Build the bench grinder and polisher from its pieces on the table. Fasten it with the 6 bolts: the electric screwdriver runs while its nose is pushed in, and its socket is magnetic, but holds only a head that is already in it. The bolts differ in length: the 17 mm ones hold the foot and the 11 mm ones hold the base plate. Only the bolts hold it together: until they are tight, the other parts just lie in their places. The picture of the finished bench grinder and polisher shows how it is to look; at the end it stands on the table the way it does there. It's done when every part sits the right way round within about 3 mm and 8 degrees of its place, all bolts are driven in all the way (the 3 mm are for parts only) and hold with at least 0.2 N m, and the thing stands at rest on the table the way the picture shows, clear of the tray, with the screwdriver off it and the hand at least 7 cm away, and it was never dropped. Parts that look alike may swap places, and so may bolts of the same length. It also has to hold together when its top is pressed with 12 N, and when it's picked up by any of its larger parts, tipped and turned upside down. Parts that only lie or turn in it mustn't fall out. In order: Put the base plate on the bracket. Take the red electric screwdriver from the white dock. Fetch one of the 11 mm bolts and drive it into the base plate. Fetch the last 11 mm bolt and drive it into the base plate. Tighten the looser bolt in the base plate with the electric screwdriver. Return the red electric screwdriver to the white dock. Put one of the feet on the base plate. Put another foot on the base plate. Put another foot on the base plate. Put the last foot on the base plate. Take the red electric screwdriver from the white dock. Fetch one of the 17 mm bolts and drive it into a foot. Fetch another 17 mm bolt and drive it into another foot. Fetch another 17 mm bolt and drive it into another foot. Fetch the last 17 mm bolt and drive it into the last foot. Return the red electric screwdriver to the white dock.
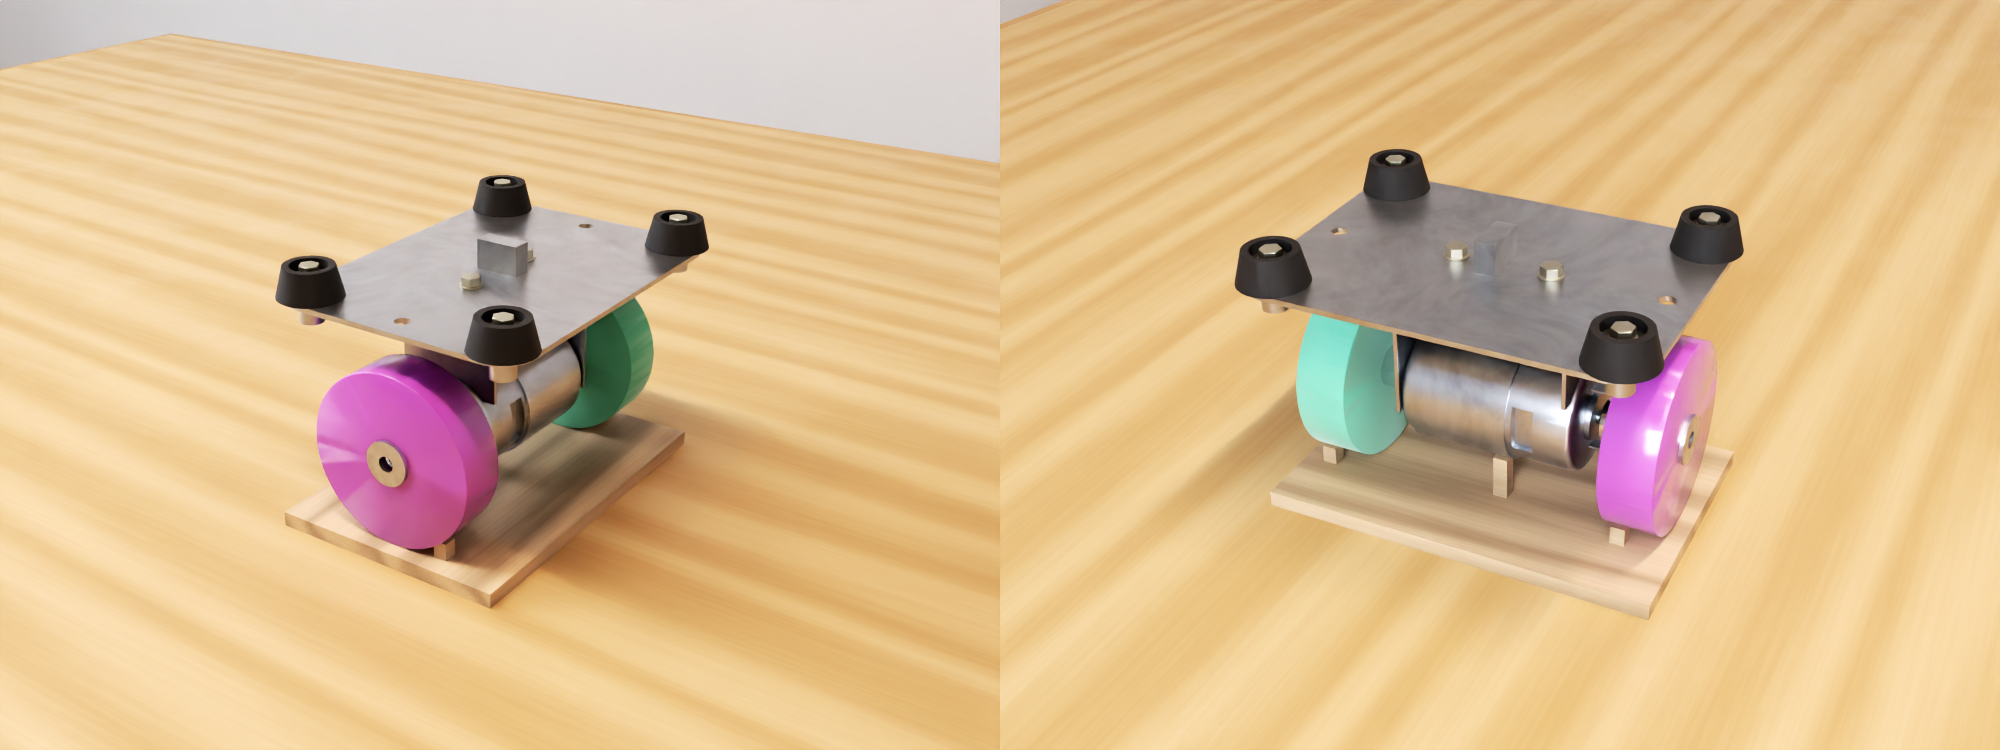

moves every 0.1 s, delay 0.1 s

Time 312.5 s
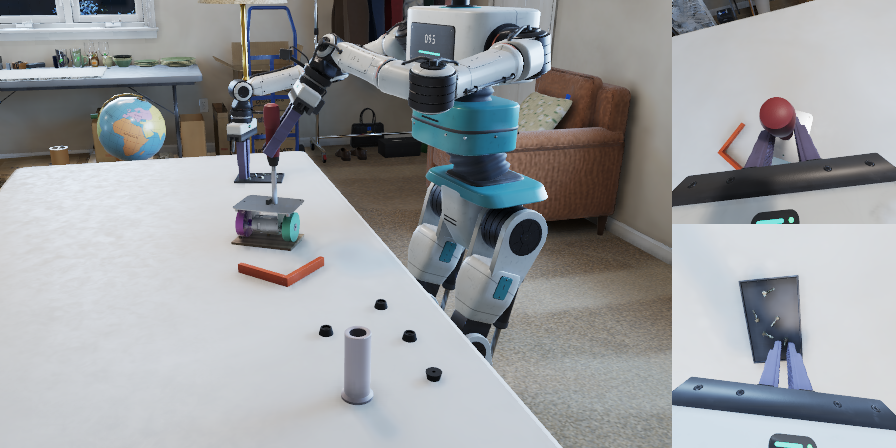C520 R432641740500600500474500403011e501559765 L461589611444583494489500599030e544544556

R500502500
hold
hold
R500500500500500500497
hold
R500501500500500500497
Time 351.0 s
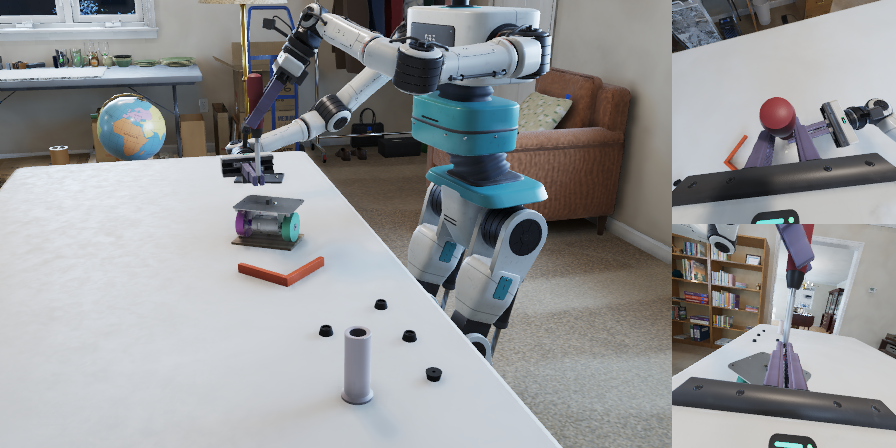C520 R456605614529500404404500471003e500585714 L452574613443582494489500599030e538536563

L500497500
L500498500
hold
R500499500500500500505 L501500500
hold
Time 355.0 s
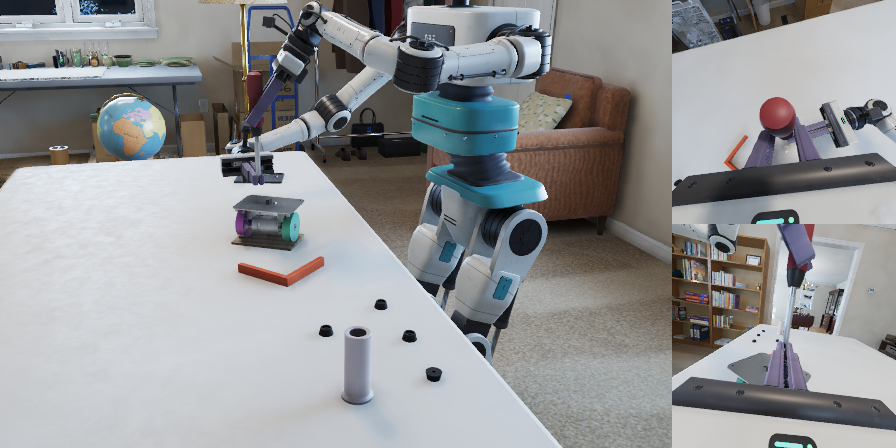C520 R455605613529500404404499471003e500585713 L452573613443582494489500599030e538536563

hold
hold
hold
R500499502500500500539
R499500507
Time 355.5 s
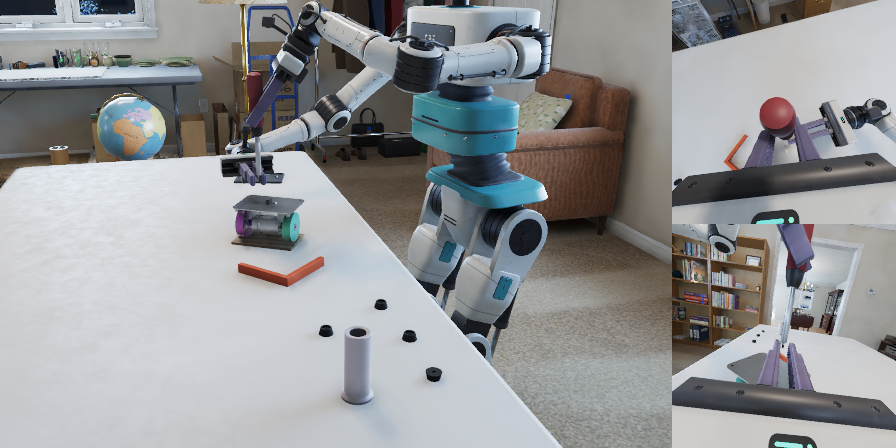C520 R455605613529499404404499471013e500585713 L452573613444583494489499599030e538536564

R497500512500500499540
R495501516500500499540
R494500517500500500540 L500500501
R495500516500500500540e496495509 L500503501e500498499
R496500513500500500522 L501507500
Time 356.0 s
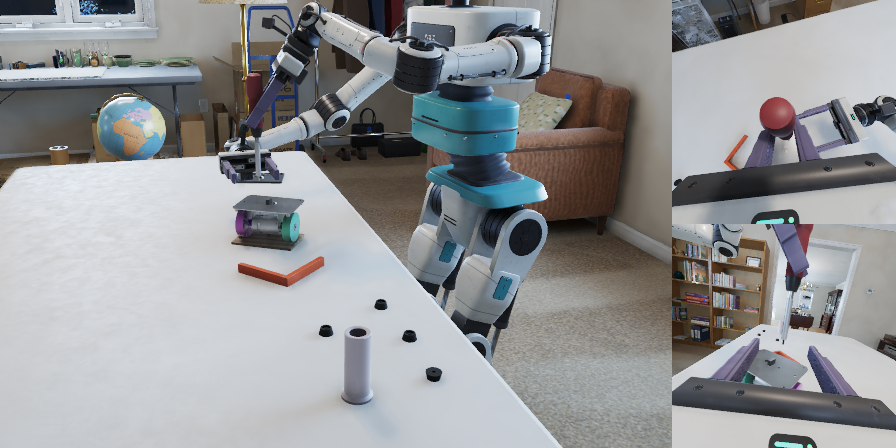C520 R453605621529499404404500471100e499585717 L452574613444583494489500599030e538536564

R498500508 L501509499
R499500504 L501512499
R500500502 L501513499
L501513500
L502512501
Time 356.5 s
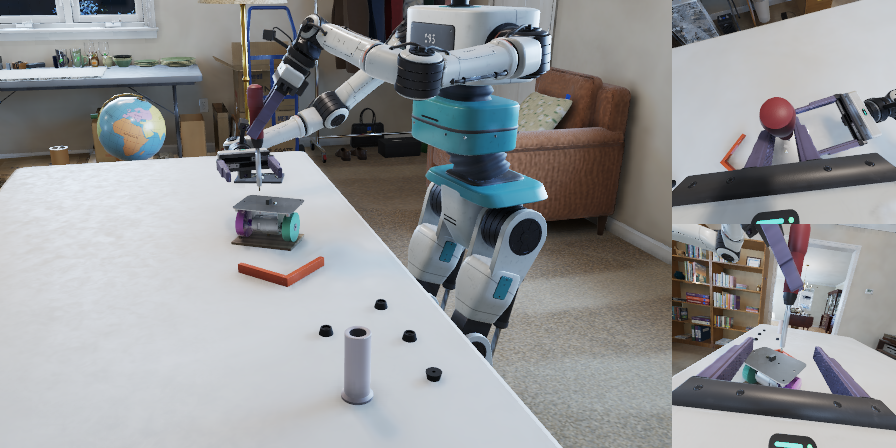C520 R452605624529499404404500471111e499584719 L452580613444582494489500599030e539539563

L502509501
L501505501
L501502501
hold
hold
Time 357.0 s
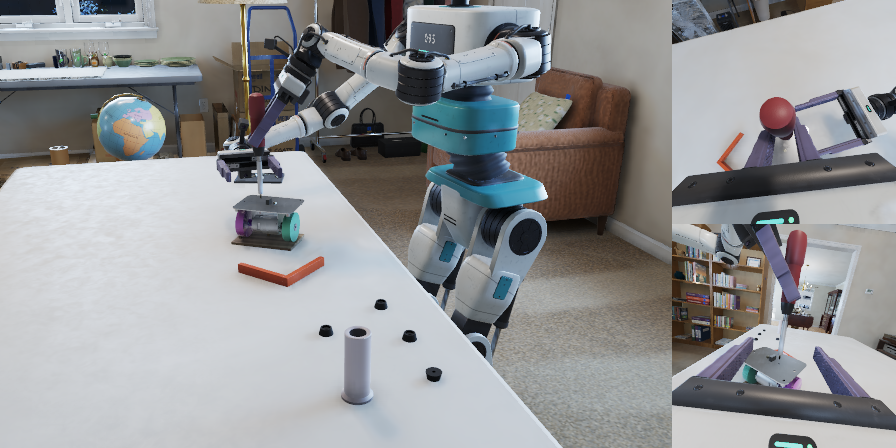C520 R452605624529499404404500471111e499584719 L453584613444583494489500599030e539541562

hold
L500499500
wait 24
L500500500
L500502500
L500504500
L500504500
L500503500
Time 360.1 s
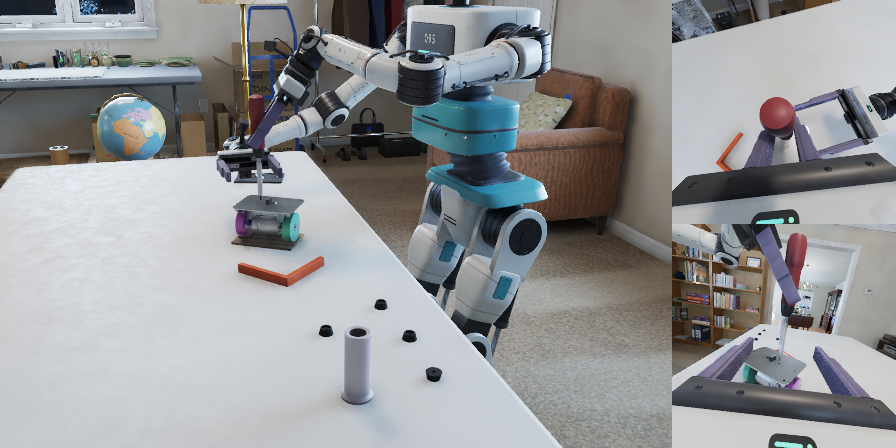C520 R452605624529499404404500471111e499584719 L452585613444583494489500599030e539542562

hold
L501500500
L501501500
hold
L500501500
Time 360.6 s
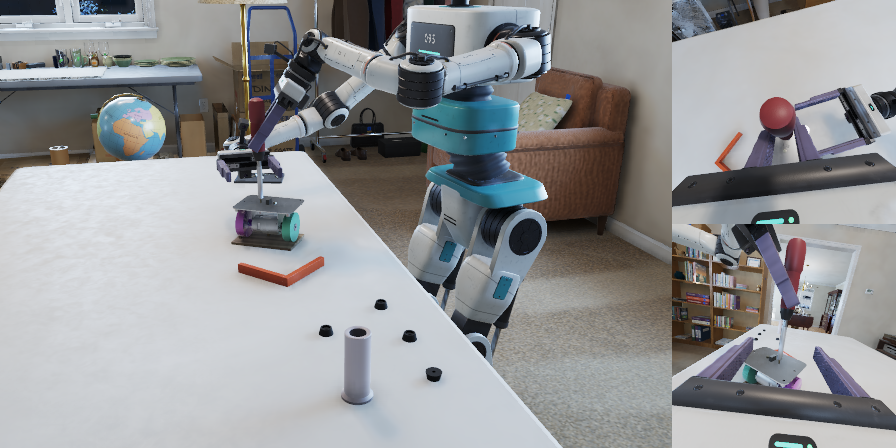C520 R452605624529499404404500471111e499584719 L452587613444583494489500599030e539543562

L500502500
hold
L500501501
hold
L501501500
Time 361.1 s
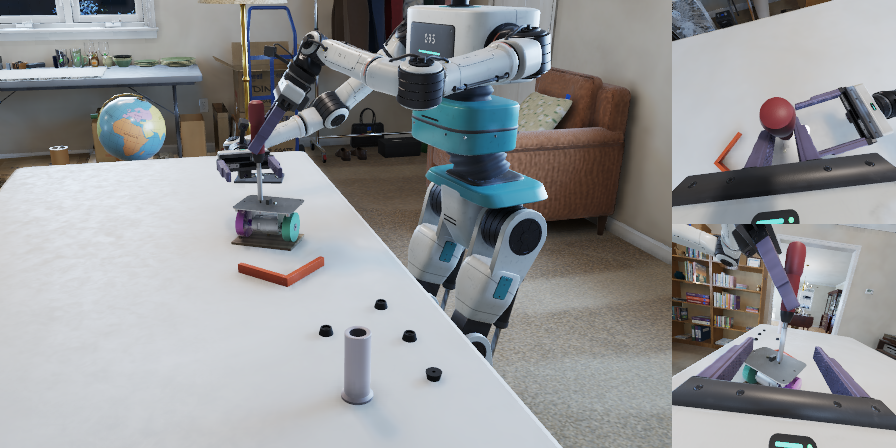C520 R452605624529499404404500471111e499584719 L452588613444583494489500599030e539544562

L501501500
L500501500
L500502500
L500499500
hold
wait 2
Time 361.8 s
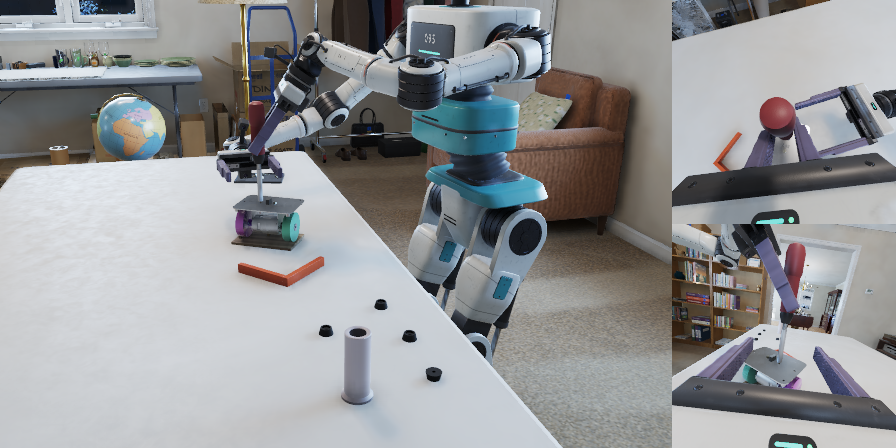C520 R452605624529499404404500471111e499584719 L452589613444583494489500599030e540544562

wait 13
L501500501
L501500502
hold
L501500502
L501500502
hold
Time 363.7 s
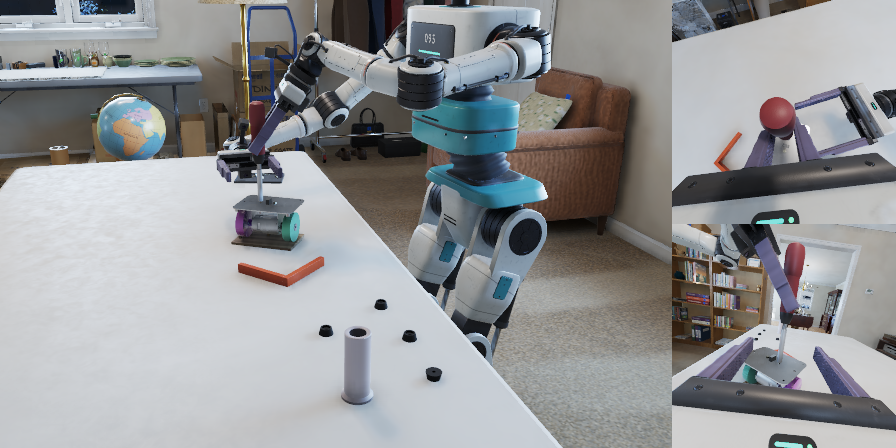C520 R452605624529499404404500471111e499584719 L452589614443582493489500599030e539544563

hold
hold
hold
hold
hold
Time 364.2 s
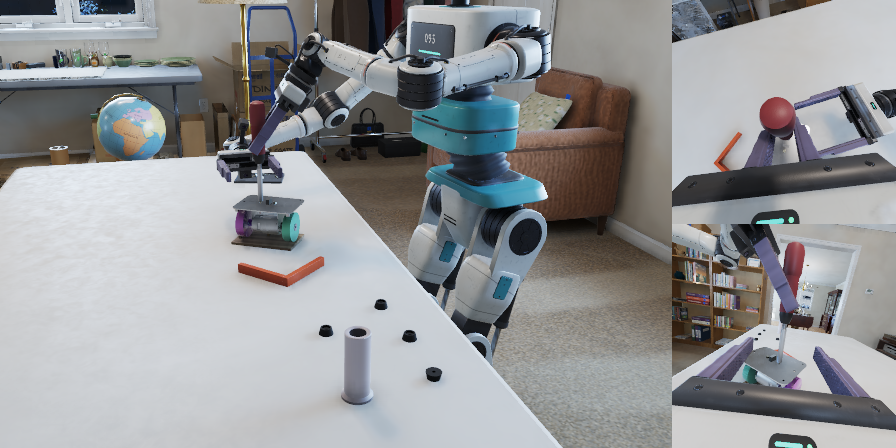C520 R452605624529499404404500471111e499584719 L452589614443582493489501599030e539544563

hold
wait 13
L500501499
L499501498
L499501497
L499500497
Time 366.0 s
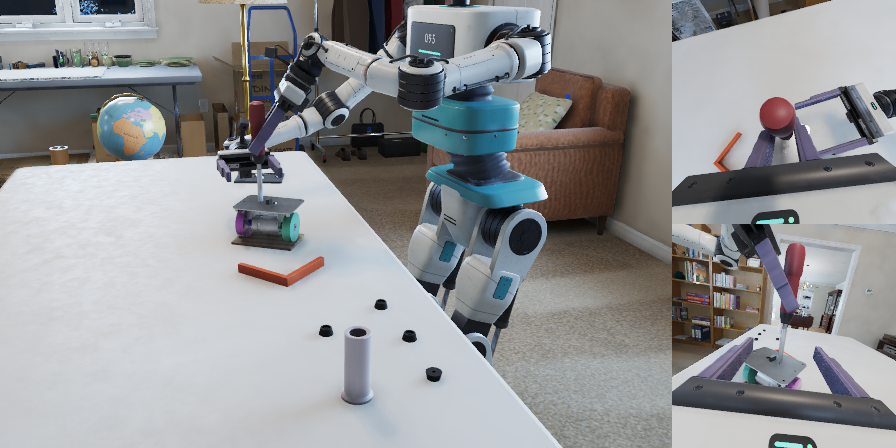C520 R452605624529499404404500471111e499584719 L452589613444582494489500599030e539544562

hold
hold
hold
hold
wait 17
L500500498
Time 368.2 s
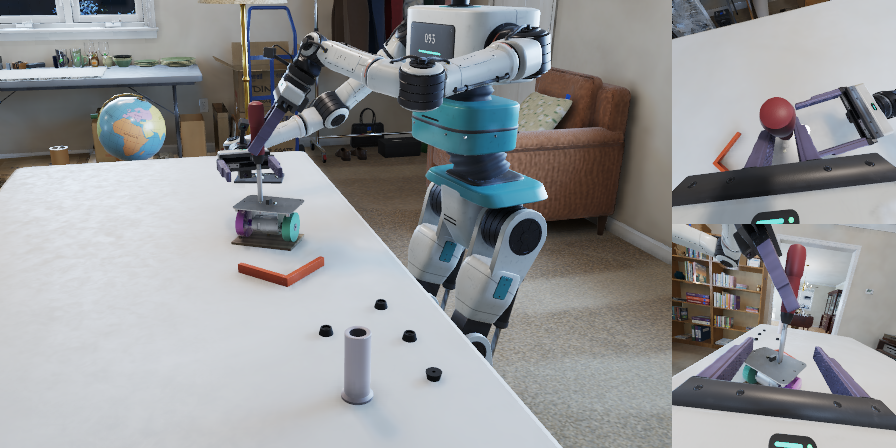C520 R452605624529499404404500471111e499584719 L452589613444583495489499599030e540544562

hold
hold
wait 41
L500501500
L500503502
L500504502
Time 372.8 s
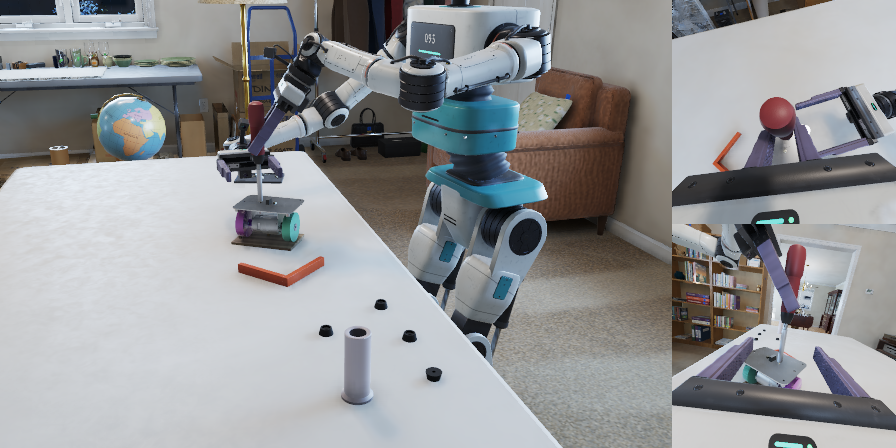C520 R452605624529499404404500471111e499584719 L452589613444583495489499599030e540544562

hold
L500504501
hold
L500504501
hold
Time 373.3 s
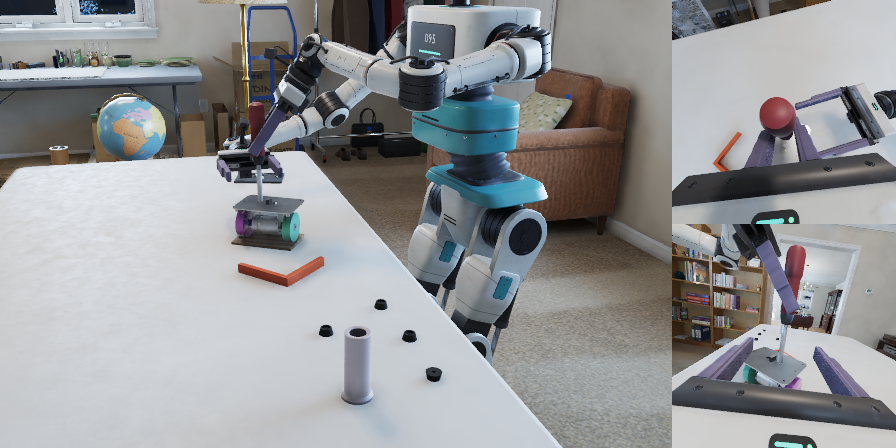C520 R452605624529499404404500471111e499584719 L452589613444582494489499599030e540545562

hold
hold
Le500517505
L500504501
L500505500
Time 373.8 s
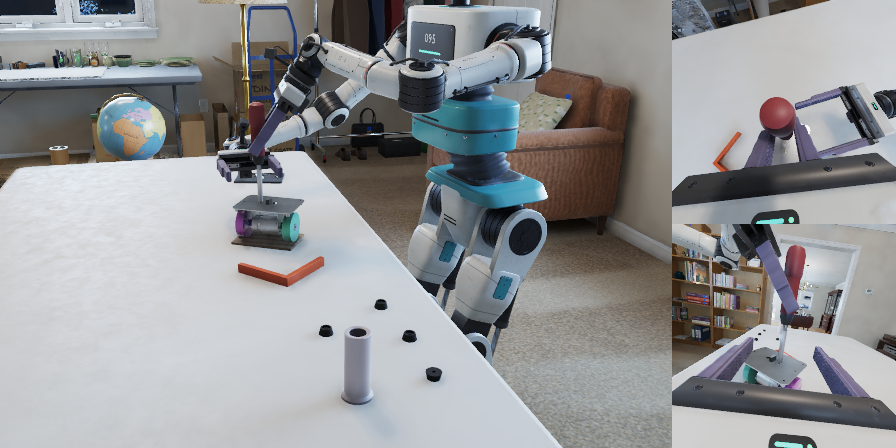C520 R452605624529499404404500471111e499584719 L452589613444582494489499599030e540547563

hold
hold
L500505501
hold
hold
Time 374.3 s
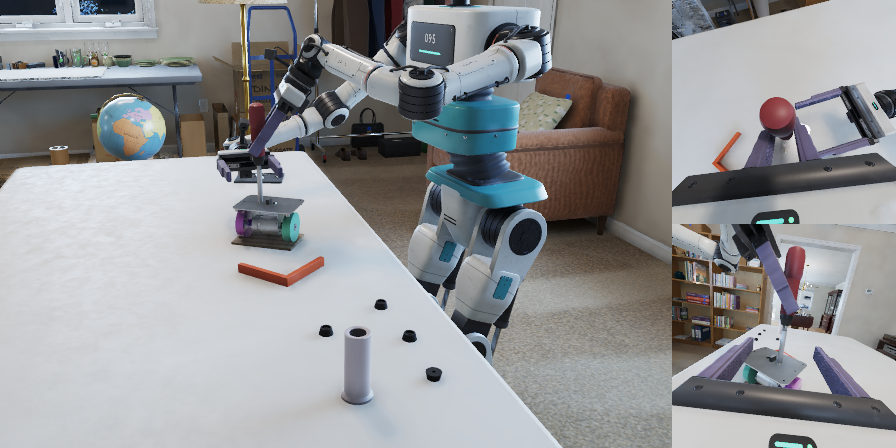C520 R452605624529499404404500471111e499584719 L452590613444582494489499599030e540549563

hold
L500505500
hold
hold
hold
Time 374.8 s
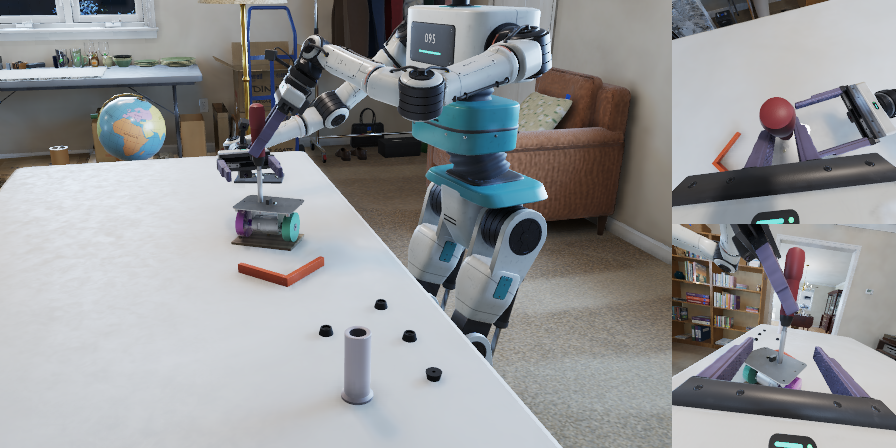C520 R452605624529499404404500471111e499584719 L452590613444582494489499599030e540549563

R499500503
R496499510 L499505500
R494497517500500501500
R494495521501498504500
R497494522502496508500 L500504501
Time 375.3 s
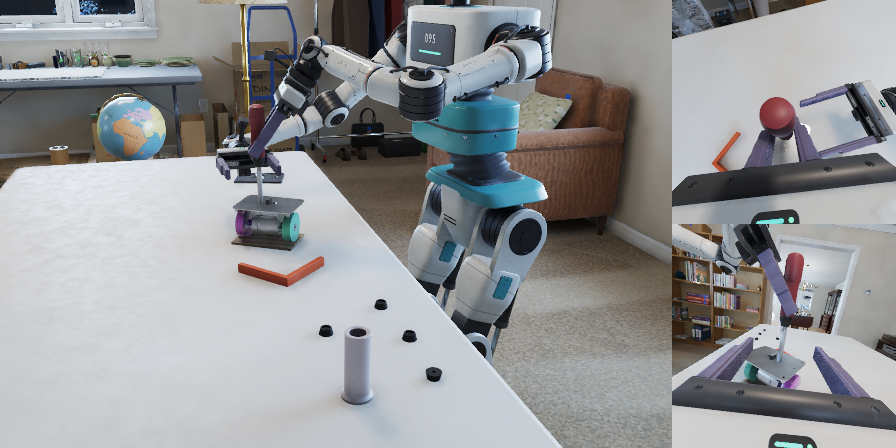C520 R451604628529499404404499471111e498583722 L452590613444583494489499599030e540549563

R500494518503493515500
R505495515505490522500 L500505500
R508496513506488527500
R509498513506486528500
R508499515506485528500
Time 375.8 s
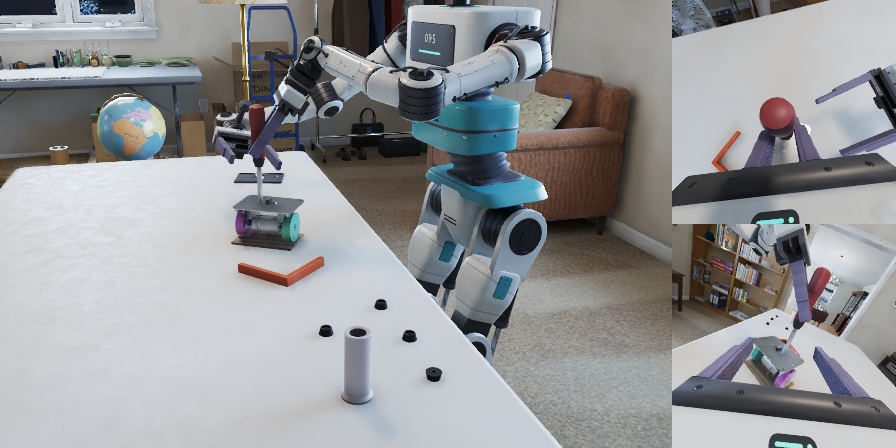C520 R453601638539518410415471457111e495577728 L452590613444582494488499599030e540549563

R507502518507484528500
R506503521507483528500 L499505500
R504504523507483527500e494483515
R503504525507482526500
R501504528508481525500
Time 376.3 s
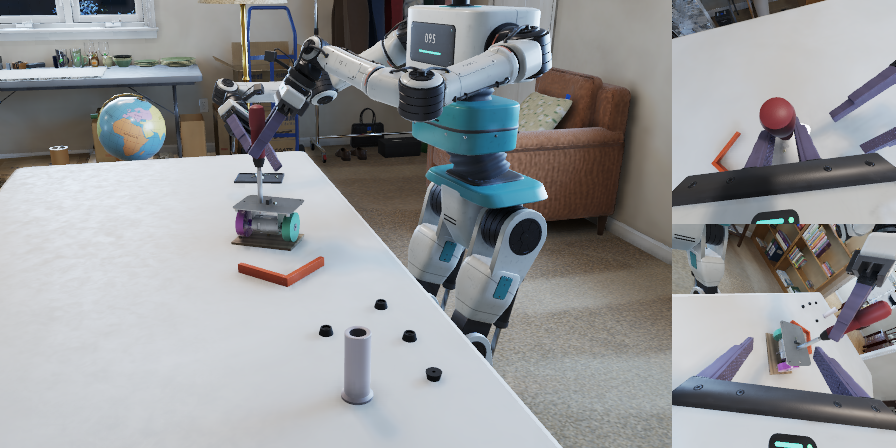C520 R457602648545553428457443430111e491569736 L452591613444582494489499599030e540549563

R499505530508481524500 L500505500
R498505532509480524500
R497504535510479523500
R496503537510478522500
R495502539510477521500
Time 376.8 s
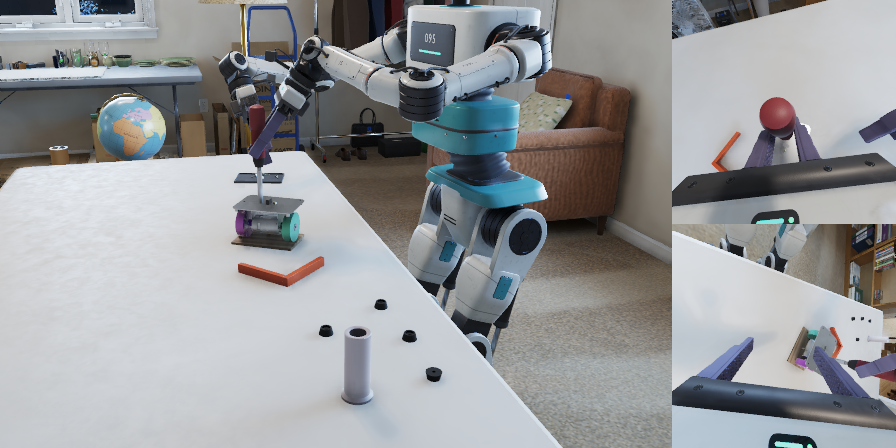C520 R457604666534583456514449415111e490561744 L452591613443582494489499599030e540549563

R494501540511477520500
R494498540512477518500
R494497540513477517500
R495497538512479515500
R495497531510483511500
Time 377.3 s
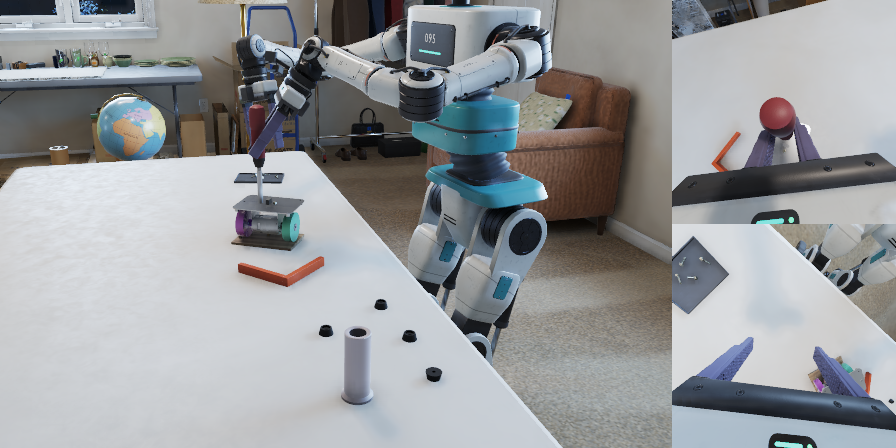C520 R455604688512598487564483426111e492555754 L452591613444582494489499599030e540549563

R496499519507488507500
R497500508504494503500
R499500503502498501500
hold
hold
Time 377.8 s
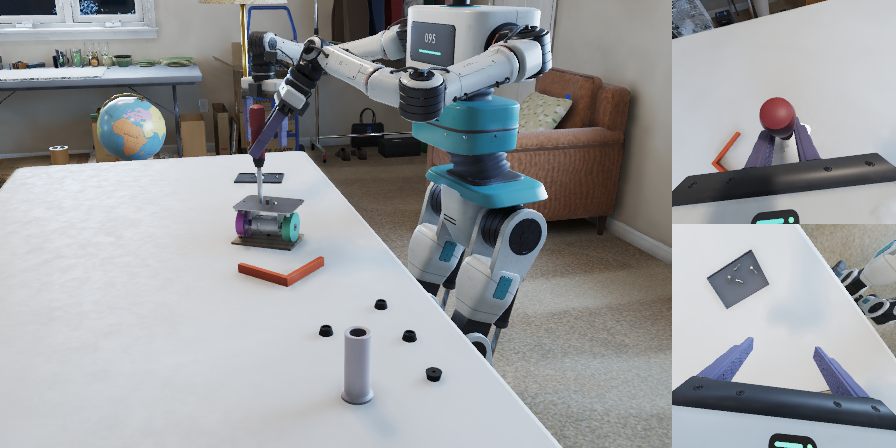C520 R454603698500600500579500439111e494552759 L452591613444582494489499599030e540549563

hold
hold
hold
L499504500
L499502500
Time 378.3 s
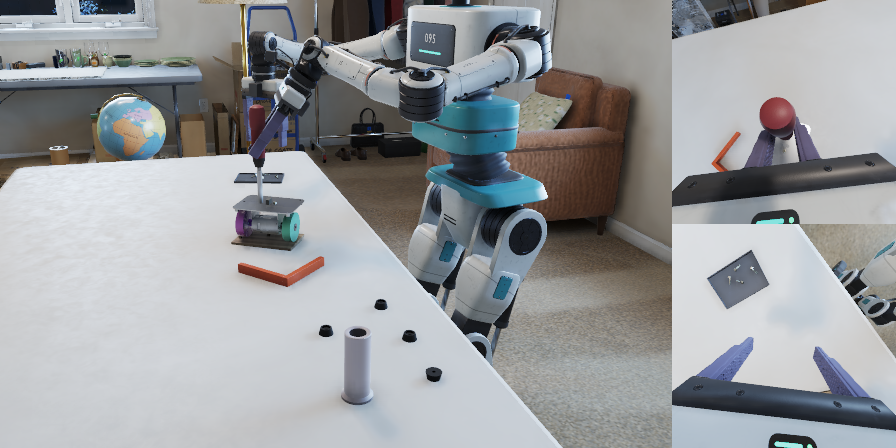C520 R454603698500600500579500439111e494552759 L452591613444582494489499599030e540549563

L500499500
L500497500
L500495500
L500491500
R500500500 L503486500
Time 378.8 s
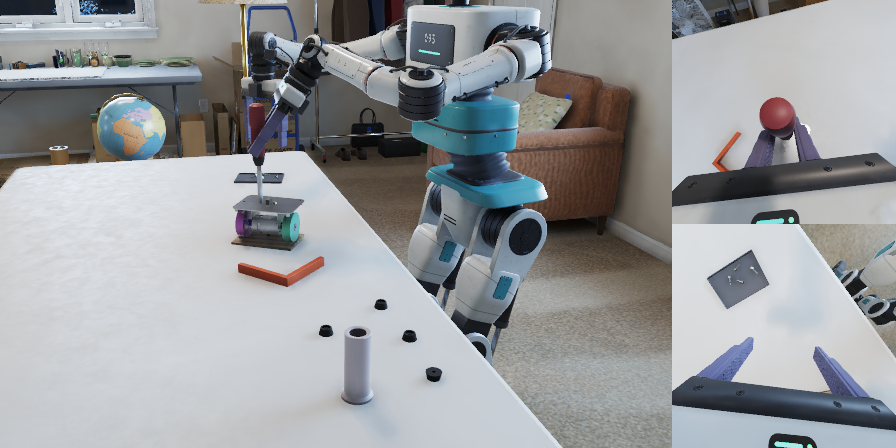C520 R454603698500600500579500439111e494552759 L452590613444583494489499599030e540549563

L509486498
L514493496
L517498495
L517501496
L511502498
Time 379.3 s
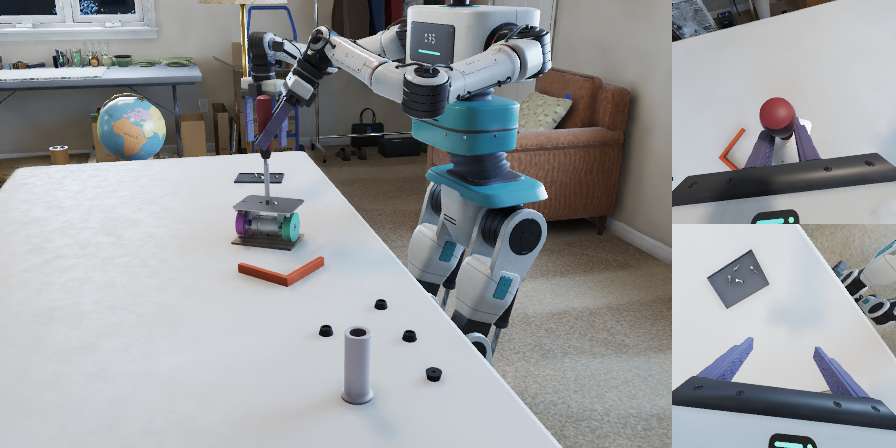C520 R453603698500600500579500439111e494552758 L457585612444582494489500599030e542548560

L504502500
hold
hold
hold
hold
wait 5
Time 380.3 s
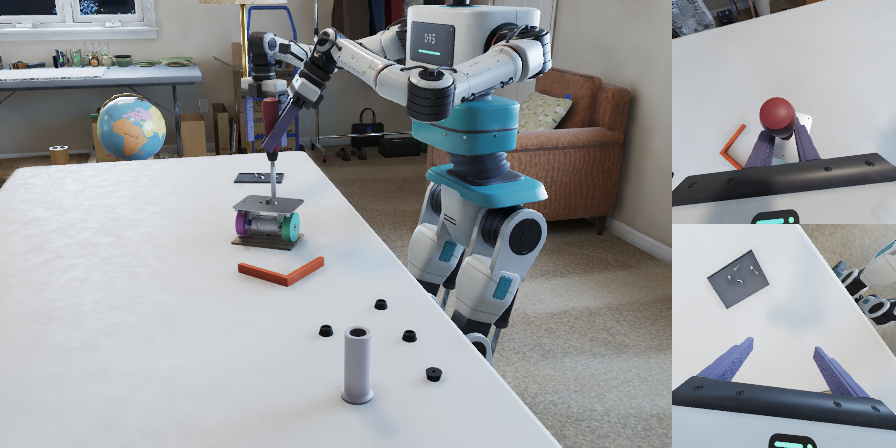C520 R454603698500600500579500439111e494552758 L460586611444583494489500599030e544548558

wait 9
L501501500
L501505499
L501508499
L501508500
L501508500
L500508500
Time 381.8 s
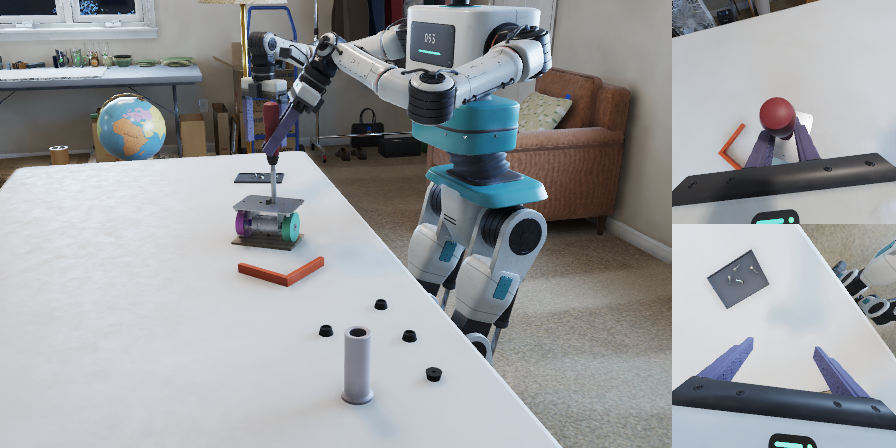C520 R454603698500600500579500439111e494552758 L461589611444582494489500599030e544550558

hold
L500506499
L502506498
L502506498
L501506499
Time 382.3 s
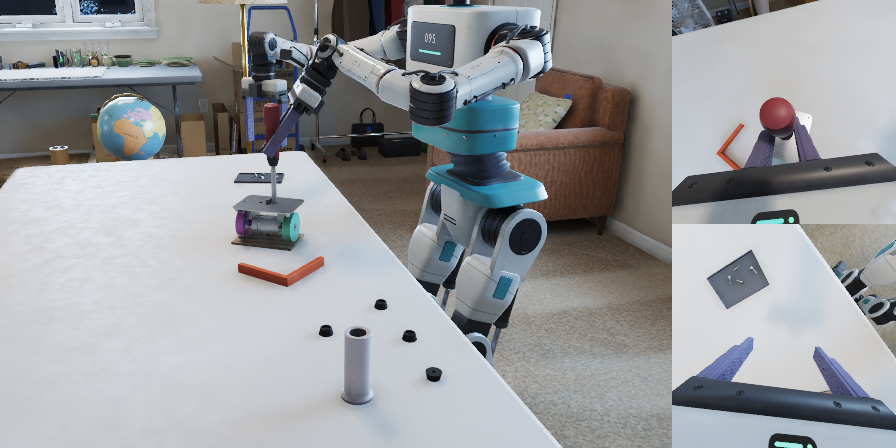C520 R454603698500600500579500439111e494552758 L461589611443582495489499599030e545550558

L499506501
hold
hold
L499506498
hold
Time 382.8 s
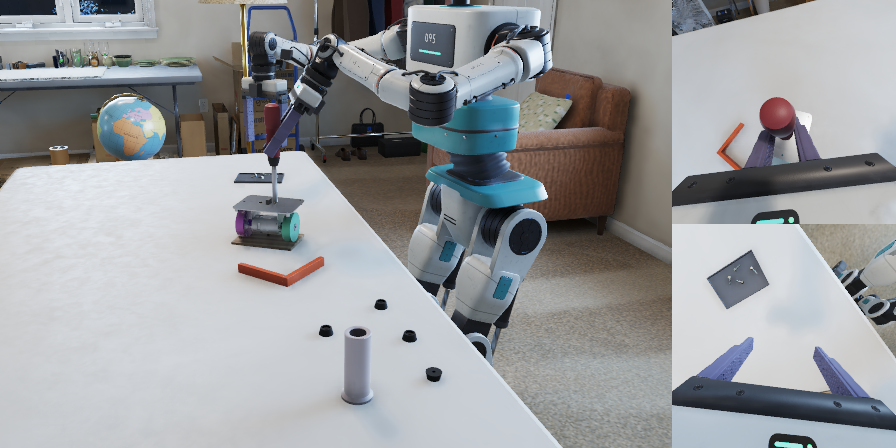C520 R454603698500600500579500439111e494552758 L461590611444583494489500599030e544550558

hold
hold
hold
hold
hold
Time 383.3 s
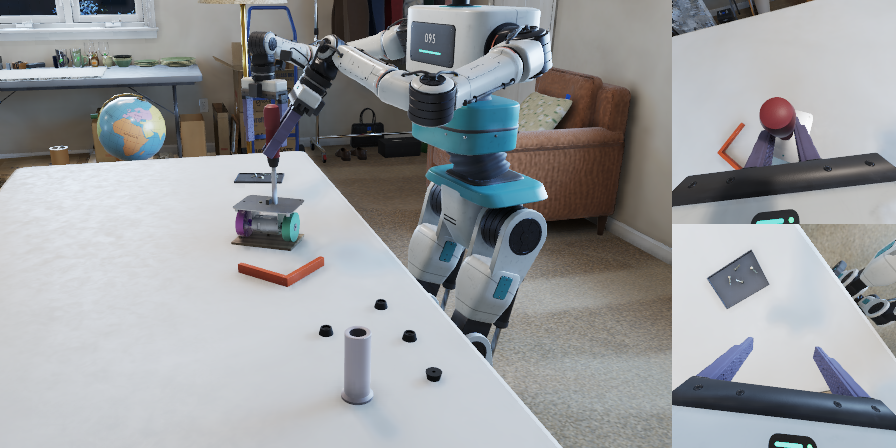C520 R454603698500600500579500439111e494552758 L461590611444582494489500599030e544551558

L500505500
hold
L500506500
hold
hold
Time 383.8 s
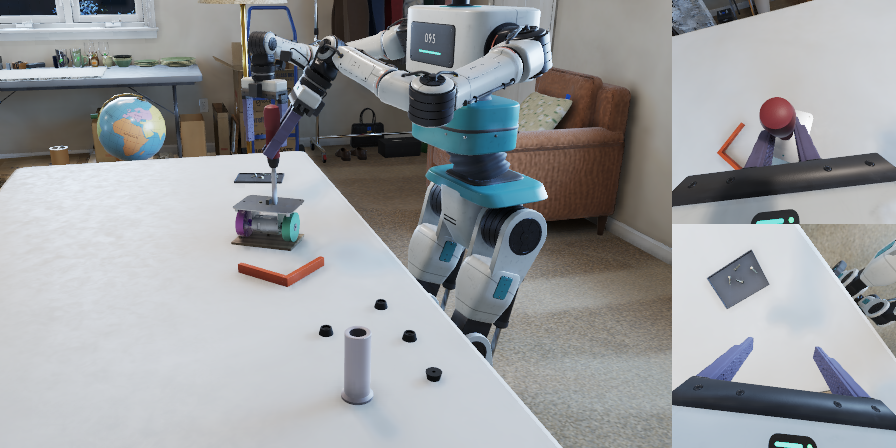C520 R454603698500600500579500439111e494552758 L461590611444582494489500599030e544551558

hold
hold
L500506500
hold
hold
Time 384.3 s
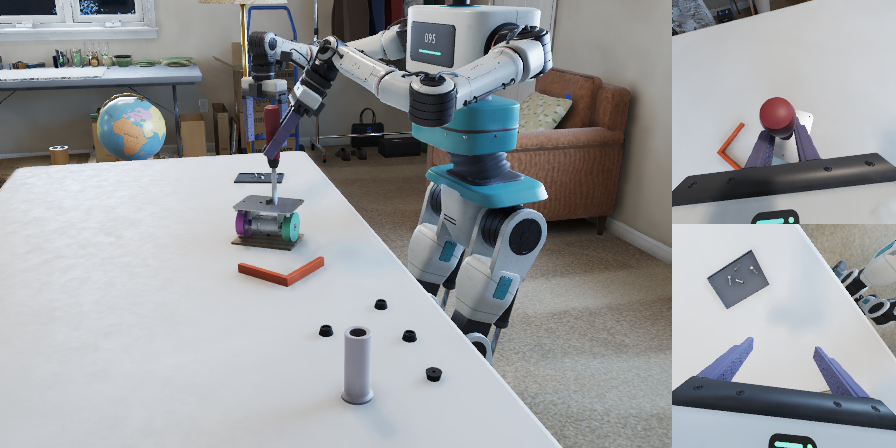C520 R454603698500600500579500439111e494552758 L461591611444582494489500599030e544551558

hold
hold
hold
hold
hold
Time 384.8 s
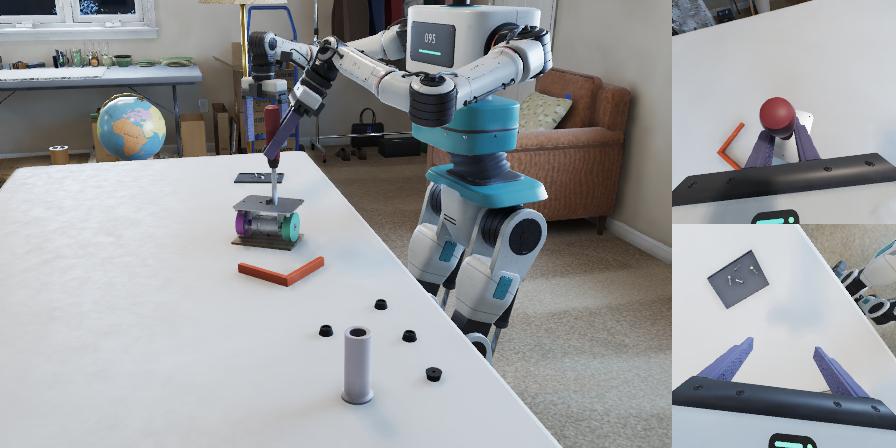C520 R454603698500600500579500439111e494552758 L461591611444582494489500599030e545551558

hold
hold
hold
hold
hold
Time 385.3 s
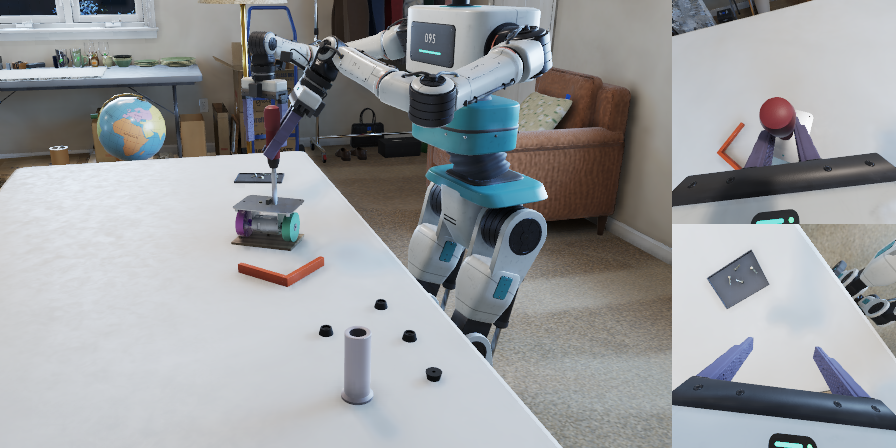C520 R454603698500600500579500439111e494552758 L461591611444582494489500599030e545551558

hold
hold
hold
hold
hold
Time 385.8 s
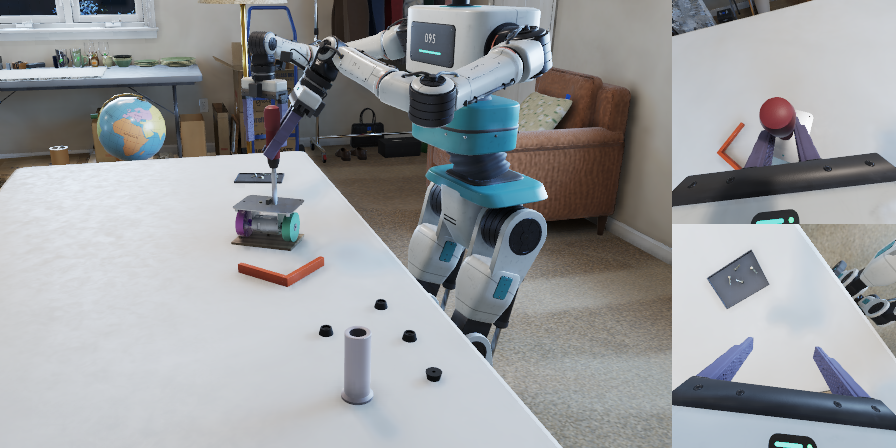C520 R454603698500600500579500439111e494552758 L461591611444582494489500599030e545551558

hold
hold
hold
hold
hold
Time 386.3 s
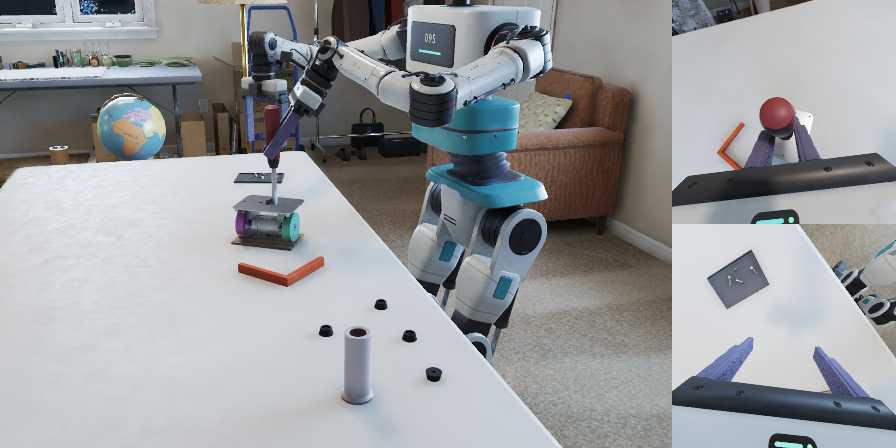C520 R454603698500600500579500439111e494552758 L461591611444582494489500599030e545551558

hold
hold
hold
L499506500
hold
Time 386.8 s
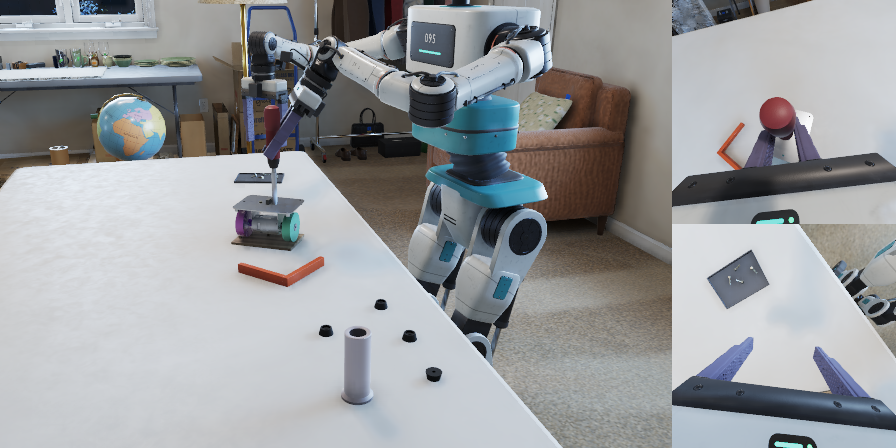C520 R454603698500600500579500439111e494552758 L461591611444582494489500599030e545551558

hold
hold
hold
hold
hold
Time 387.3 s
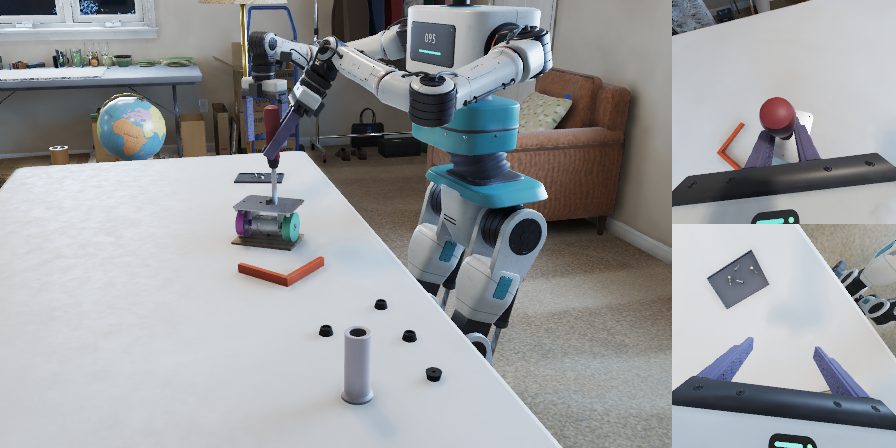C520 R454603698500600500579500439111e494552758 L461591611444582494489500599030e544551558

hold
hold
hold
hold
hold
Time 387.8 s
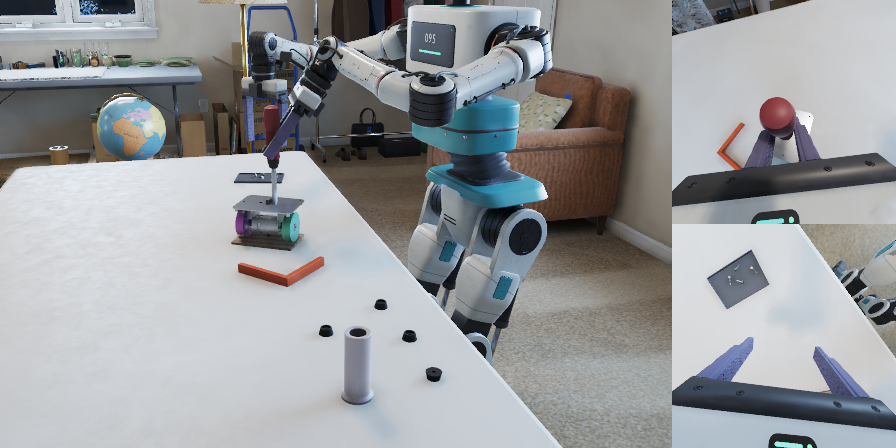C520 R454603698500600500579500439111e494552758 L461591611444582494489500599030e544551558

hold
hold
L500503500
L500501500
L499498500
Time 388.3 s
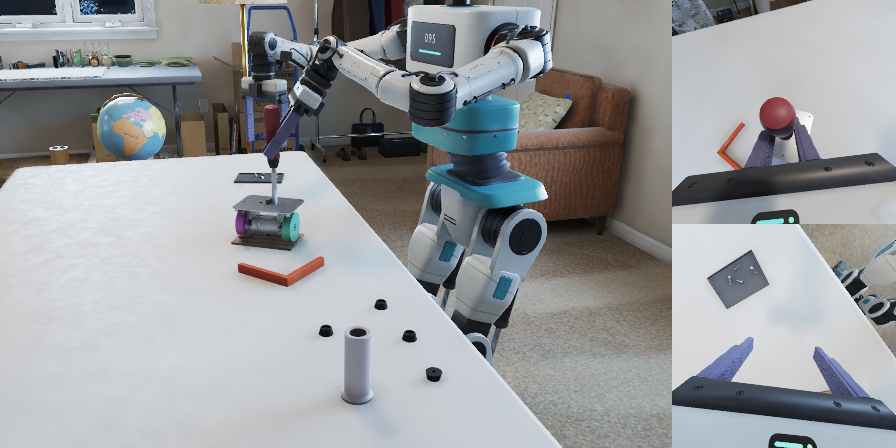C520 R454603698500600500579500439111e494552758 L461590611444582494489500599030e544551558

L499495500
L500489498
L501482495500499500500
L505481484500497500500
L508487472500496500500
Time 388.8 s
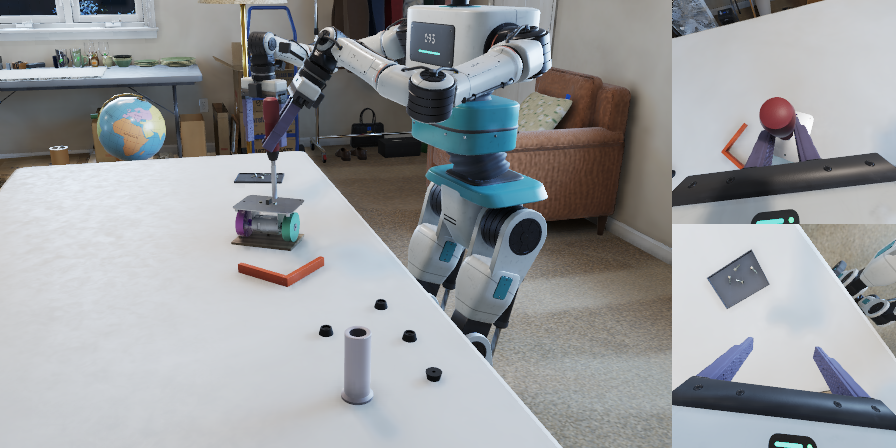C520 R454603698500600500579500439111e494552758 L461585609444583494488500599030e544549558

L511491461500494500500
L514495454500492499500
L515497451500492499500e526496477
L515498451500492499500
L514497450500492499500
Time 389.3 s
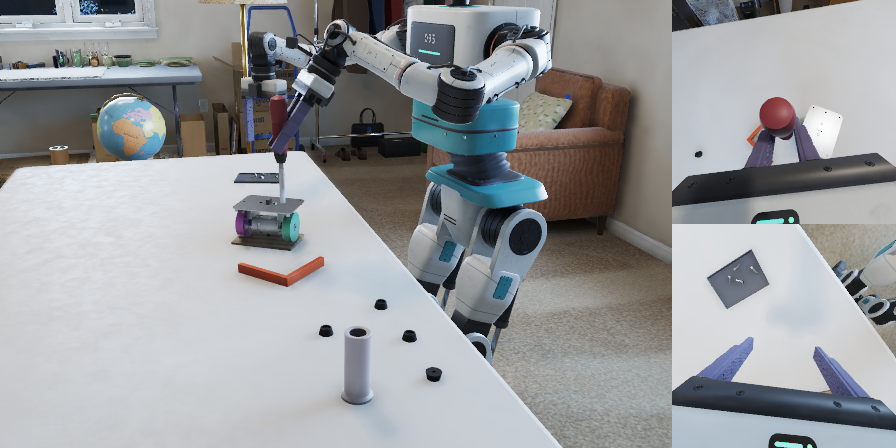C520 R453603698500600500579500439111e494552758 L467582585446583487475500597030e555547547

L514497450500492499500
L514498450500492499500
L514499450500492499500e527495486
L515499450500491499500
L515497450500491500500
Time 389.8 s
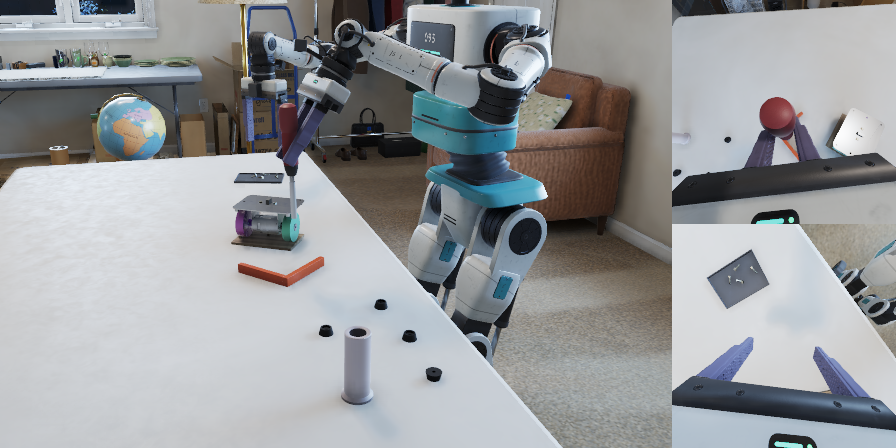C520 R453603698500600500579500439111e494552759 L474581560450584480463499593030e570545537

L515496451500492500500
L515496451500492499500
L515497451500492499500
L515498451499492500500
L516498450499492501500e519494495
